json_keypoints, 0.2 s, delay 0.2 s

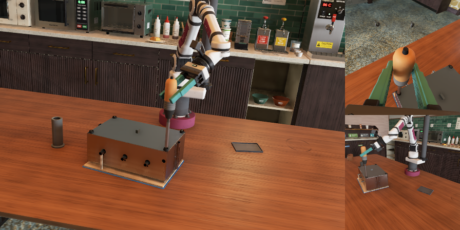R 549 35 1054, 64 -54 -54, -65 -76 0, 35. Camera 1500 181 1355, -93 -13 -35, -16 98 8
{"arm": {"points": [472.2, 100.5, 1119.5, 567.2, 56.5, 1054.6, 531.6, 14.5, 1054.4]}}

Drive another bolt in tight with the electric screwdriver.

{"arm": {"points": [473.6, 102.0, 1119.9, 565.1, 54.0, 1055.1, 536.3, 19.9, 1055.0]}}
